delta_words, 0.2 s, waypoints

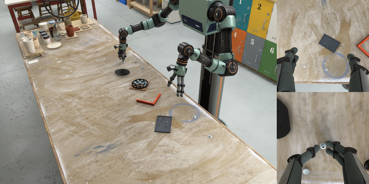R -206 1064 2077, -12 99 -7, -53 0 85, 15, tips 0 -17 145, 12 16 147, -12 15 147. L 156 851 1245, -27 93 -26, -32 16 93, 126, tips 0 75 145, 12 -74 147, -12 -74 147. Base. Camera 1108, -3 57 82, 100 6 0

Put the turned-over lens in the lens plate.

R left 1 down 2 away 2 cw 15 tipright 4 open 1t500500500i500501500m500500500 L right 0
